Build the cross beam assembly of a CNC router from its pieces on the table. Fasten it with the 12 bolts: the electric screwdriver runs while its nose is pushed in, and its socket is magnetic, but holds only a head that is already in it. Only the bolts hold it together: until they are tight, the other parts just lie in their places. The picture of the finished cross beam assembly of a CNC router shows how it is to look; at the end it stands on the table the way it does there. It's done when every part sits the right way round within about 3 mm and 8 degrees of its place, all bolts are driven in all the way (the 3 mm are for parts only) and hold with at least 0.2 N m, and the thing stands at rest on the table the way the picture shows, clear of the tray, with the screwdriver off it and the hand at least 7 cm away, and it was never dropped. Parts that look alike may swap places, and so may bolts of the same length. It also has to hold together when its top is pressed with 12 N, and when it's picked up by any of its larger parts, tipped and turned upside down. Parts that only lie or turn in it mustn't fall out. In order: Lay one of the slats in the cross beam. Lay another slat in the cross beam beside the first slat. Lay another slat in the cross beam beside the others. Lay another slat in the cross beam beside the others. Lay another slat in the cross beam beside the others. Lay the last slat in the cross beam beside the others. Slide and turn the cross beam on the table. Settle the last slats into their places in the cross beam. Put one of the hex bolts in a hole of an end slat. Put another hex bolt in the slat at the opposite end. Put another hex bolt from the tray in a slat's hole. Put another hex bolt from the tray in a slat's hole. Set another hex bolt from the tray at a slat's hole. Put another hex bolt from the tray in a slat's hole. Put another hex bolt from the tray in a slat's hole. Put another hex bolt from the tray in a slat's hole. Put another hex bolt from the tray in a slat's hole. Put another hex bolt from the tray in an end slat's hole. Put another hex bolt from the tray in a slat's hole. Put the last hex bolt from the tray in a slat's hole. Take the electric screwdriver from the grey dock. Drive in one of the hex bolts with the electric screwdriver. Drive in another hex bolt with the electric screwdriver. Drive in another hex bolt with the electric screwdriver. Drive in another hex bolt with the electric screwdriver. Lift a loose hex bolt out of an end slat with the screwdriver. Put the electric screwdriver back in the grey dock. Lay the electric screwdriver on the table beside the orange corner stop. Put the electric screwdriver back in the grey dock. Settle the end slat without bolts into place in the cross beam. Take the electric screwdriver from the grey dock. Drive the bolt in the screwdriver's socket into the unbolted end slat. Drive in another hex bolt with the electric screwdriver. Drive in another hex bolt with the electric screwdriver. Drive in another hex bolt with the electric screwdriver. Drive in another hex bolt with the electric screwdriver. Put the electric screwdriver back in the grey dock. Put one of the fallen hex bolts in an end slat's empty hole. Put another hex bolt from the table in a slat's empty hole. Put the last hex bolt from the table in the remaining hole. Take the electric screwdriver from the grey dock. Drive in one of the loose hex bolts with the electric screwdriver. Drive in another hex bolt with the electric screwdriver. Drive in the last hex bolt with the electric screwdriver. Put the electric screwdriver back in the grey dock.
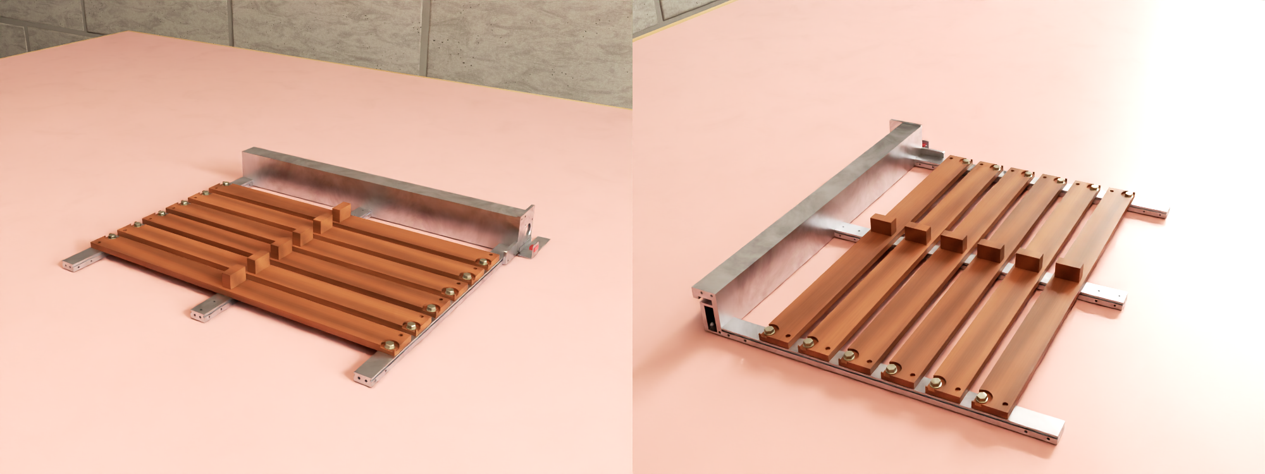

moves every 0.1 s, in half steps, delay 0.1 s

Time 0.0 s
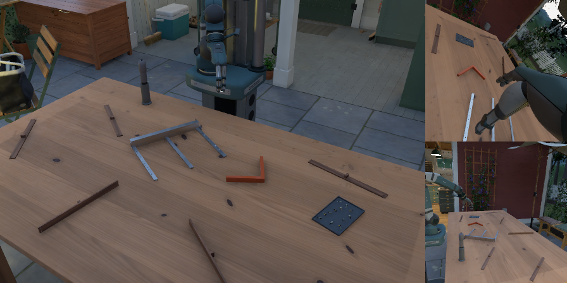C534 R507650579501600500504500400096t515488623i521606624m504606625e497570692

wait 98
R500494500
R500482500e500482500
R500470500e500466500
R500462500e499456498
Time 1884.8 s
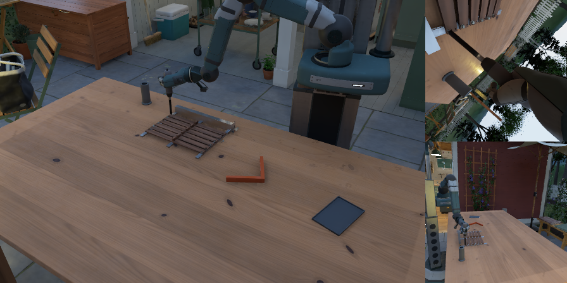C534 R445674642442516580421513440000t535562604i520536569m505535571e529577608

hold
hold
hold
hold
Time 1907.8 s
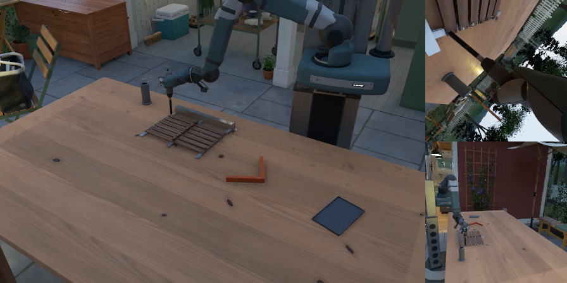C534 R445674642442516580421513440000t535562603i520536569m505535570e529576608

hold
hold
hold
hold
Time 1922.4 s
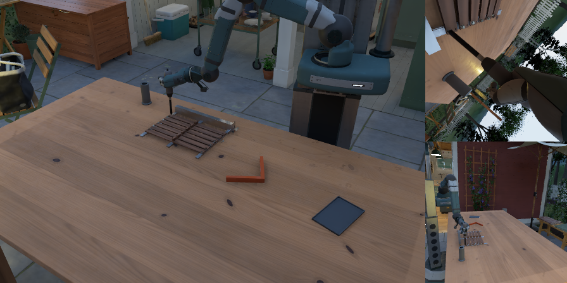C534 R445674642442516580421512440000t535563603i520536569m506535570e529576608

hold
hold
hold
hold
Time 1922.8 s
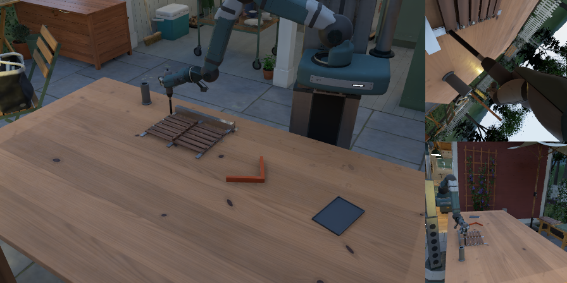C534 R445674642442516580421513440000t535563603i520537569m506535570e529576608

hold
Ri500510490
hold
hold
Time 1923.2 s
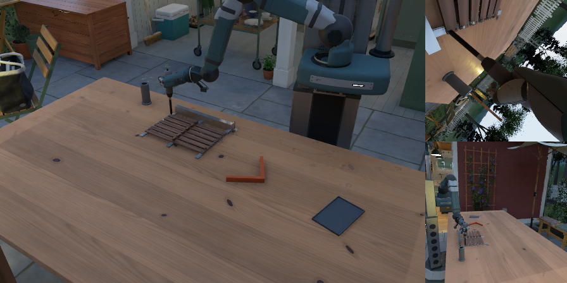C534 R445674642442516580421513440000t535563603i520537569m506535570e529576608

hold
hold
hold
R499500503
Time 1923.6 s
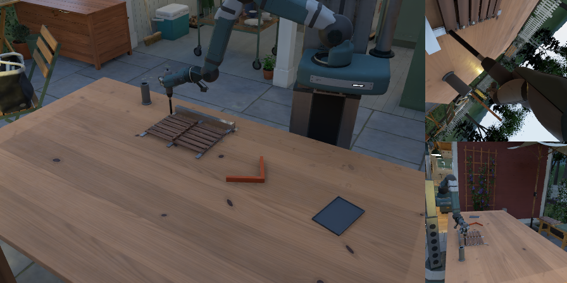C534 R445674642442516580421513440000t535563603i520537569m506535570e529576608

R497500504
hold
hold
hold
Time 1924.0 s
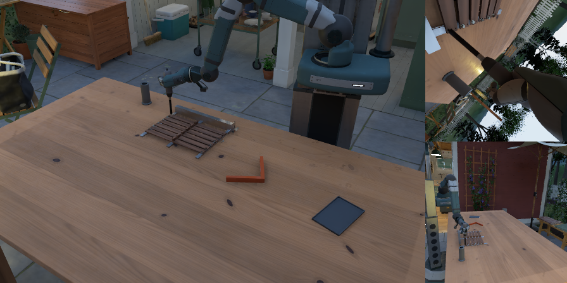C534 R445674643442516580421513440000t535563603i520537569m506535570e529577608

hold
hold
hold
hold
